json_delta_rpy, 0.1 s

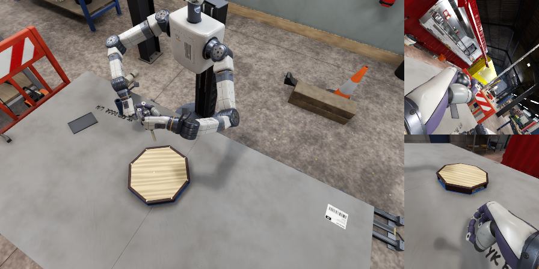R 526 34 60, -32 33 -88, 75 66 -2, 0, tips 18 39 106, 20 51 108, 7 45 63, -10 43 56, -22 42 51. L 610 238 413, -10 -99 8, -99 9 -14, 0, tips 36 -63 103, 20 -36 70, 6 -34 69, -9 -30 65, -22 -29 64. Base. Camera 856 764 1048, -42 -34 -84, -68 73 5

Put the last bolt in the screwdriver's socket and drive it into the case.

{"right": {"position": {"x": -3.6, "y": -2.4, "z": -8.5}, "rotation": {"roll": -2.6, "pitch": -2.7, "yaw": -0.2}}}
